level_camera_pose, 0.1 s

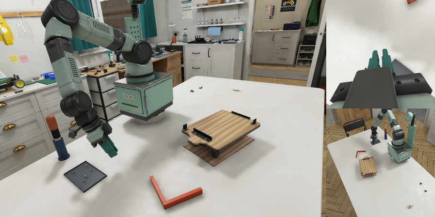R -226 440 613, 36 93 6, 15 1 -99, 12. Camera 517, -3 41 91, 100 8 0
R444610403536593506515501401012

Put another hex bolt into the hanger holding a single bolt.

R434613398539592499498500400012
